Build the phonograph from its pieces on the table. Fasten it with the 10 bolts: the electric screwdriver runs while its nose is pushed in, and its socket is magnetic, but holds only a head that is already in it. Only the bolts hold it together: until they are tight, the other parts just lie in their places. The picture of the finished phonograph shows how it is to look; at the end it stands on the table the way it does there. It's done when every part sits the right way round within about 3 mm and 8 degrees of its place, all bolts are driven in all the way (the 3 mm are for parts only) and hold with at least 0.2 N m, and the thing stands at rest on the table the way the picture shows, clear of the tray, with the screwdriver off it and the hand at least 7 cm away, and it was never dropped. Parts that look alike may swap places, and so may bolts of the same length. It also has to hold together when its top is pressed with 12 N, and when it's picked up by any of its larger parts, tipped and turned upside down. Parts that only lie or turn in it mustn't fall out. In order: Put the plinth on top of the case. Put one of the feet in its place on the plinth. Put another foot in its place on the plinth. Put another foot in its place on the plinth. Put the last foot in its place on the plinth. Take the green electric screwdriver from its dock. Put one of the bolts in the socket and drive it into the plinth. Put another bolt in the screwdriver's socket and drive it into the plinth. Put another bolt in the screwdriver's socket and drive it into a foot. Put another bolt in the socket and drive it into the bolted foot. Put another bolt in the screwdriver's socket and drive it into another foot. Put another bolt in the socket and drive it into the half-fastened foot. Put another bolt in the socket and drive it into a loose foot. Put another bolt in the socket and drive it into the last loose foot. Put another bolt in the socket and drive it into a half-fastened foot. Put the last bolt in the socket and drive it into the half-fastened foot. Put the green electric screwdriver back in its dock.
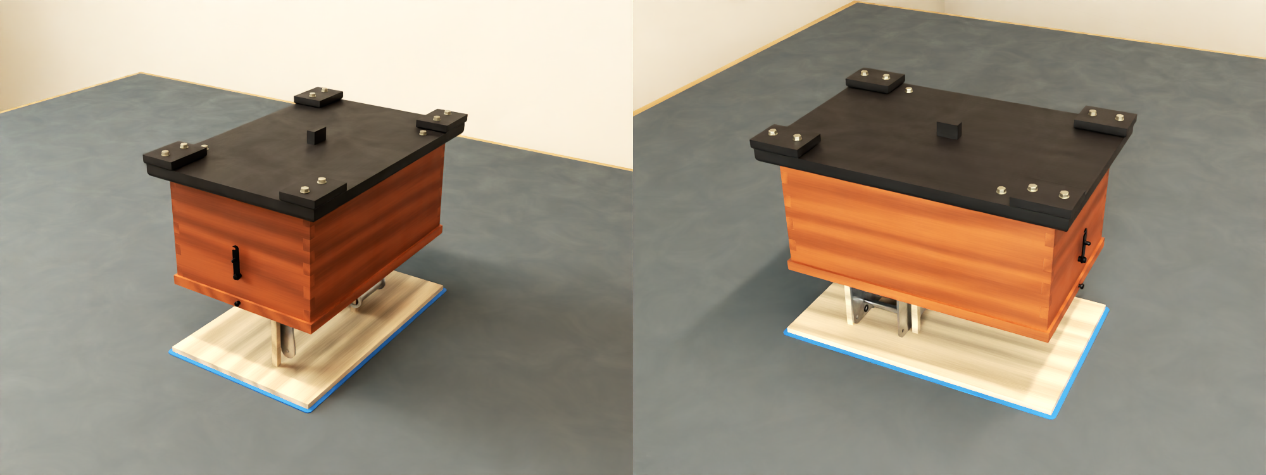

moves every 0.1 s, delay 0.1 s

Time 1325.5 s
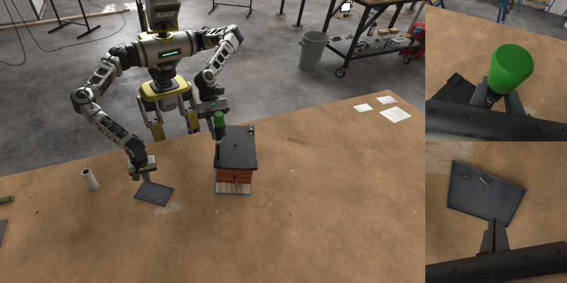C545 R432733422506600505404507472002e374656461 L508662415525560424405500469029e522618523

R521490511506484490500
R521490510505485489500 L500505499
R520490509505485489500
R518491508505485489500 L500505499
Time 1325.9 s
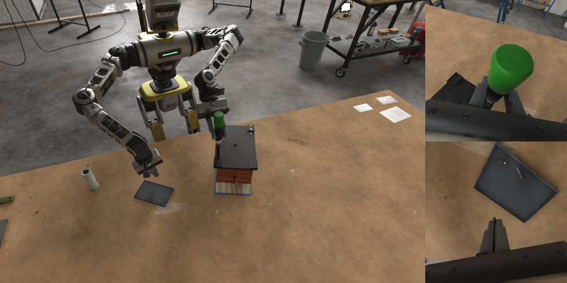C545 R441728427518597516416524452002e376657461 L508662415525560424405500469029e522618522

R517492509504485489500
R517492509503486488500
R516492508503486487500 L500505499
R515492508503487487500
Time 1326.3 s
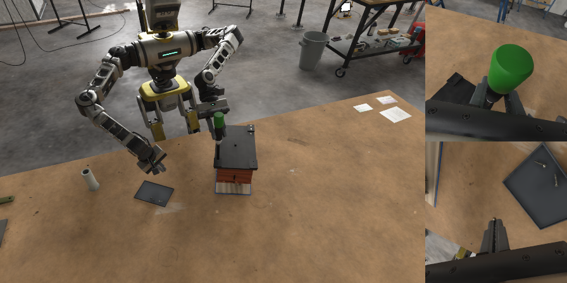C545 R449724431530592527434540436002e378659461 L508662415525561424405500469029e522618522

R515492508502487487500 L500505499
R515492507501487487500
R514493506501487486500
R514493506501487485500 L500505500
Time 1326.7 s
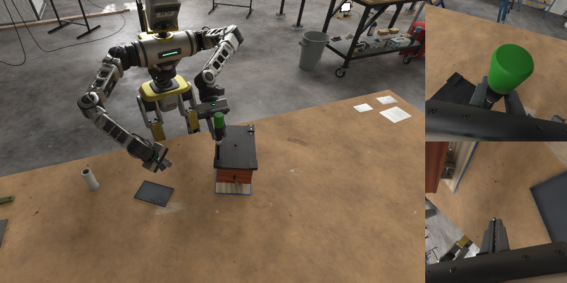C545 R455720434540584537458553427002e380662461 L508662415525561425405500469029e522619522

R513493507501488485500
R513492507500489485500
R513491507500489485500
R513491507500489485500e507504500 L500505499
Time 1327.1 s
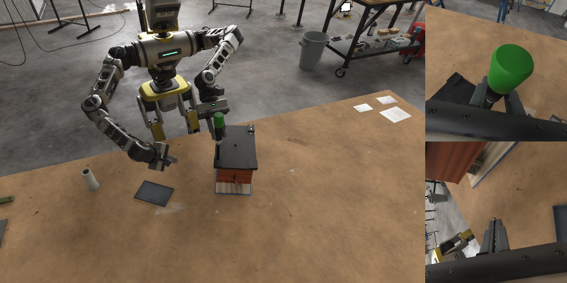C545 R461717437550573546485560421002e382665461 L508662415525560424405500469029e522619522

R514492507499490485500
R514492507499491484500 L501505499
R514492507499491483500
R514491507498491483500
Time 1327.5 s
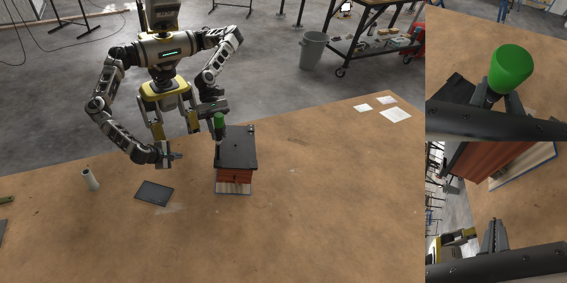C545 R467713440558561554512559420002e385668461 L508663415525561424405500469029e522619522

R514491508498491483500 L500505499
R514491508498492483500
R514491508498493483500 L500505499
R514490507497494483500
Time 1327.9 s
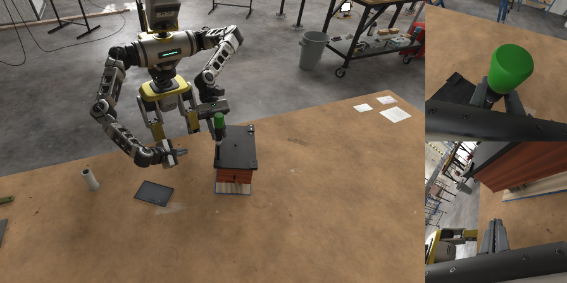C545 R473709444564546561537550422002e389672462 L508663415525561425405500469029e522619522

R515490508497495482500
R517490509497495482500 L500505499
R518489509497495482500
R519488508497496482500 L500506499
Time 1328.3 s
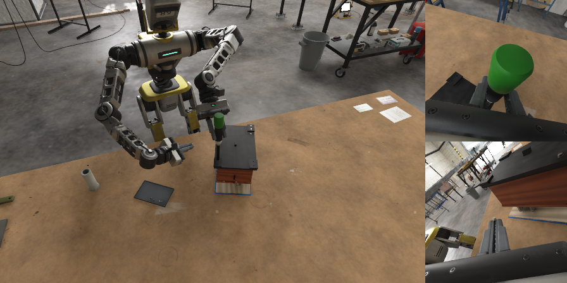C545 R480704448570531565556534424002e393676464 L508663415525561425405500469029e522619522

R520487508497497482500
R520486509497497482500
R520486509497498483500
R516490508497499487500
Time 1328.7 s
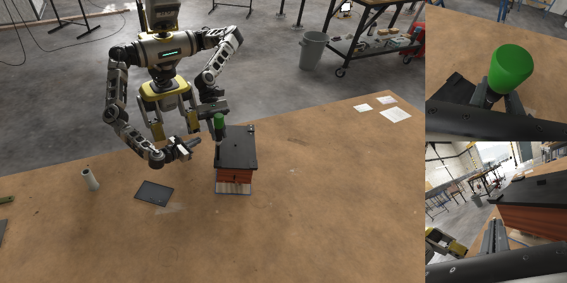C545 R489698452572515568566513426002e399680466 L508663415525561425405500469029e522619522

R511493505498500491500
R507495502499500495500
L500505499
hold
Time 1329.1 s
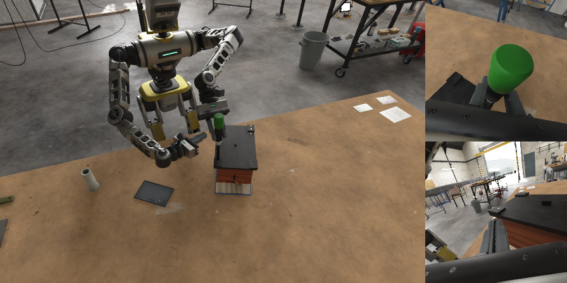C545 R494695454573507568568500427002e403682467 L508663415525561425405500469029e522619522

R500501500
L500505499
hold
L500505499
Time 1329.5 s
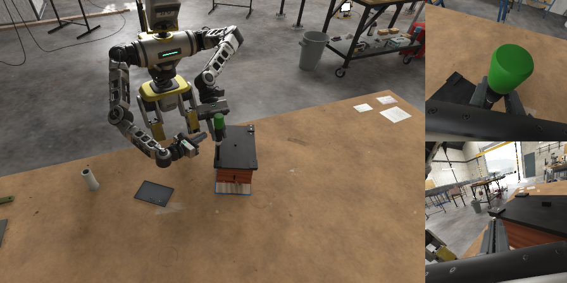C545 R494695454573507568568500427002e403682467 L508663415525561425405500469029e522619522

hold
hold
R500501499 L500505499
hold
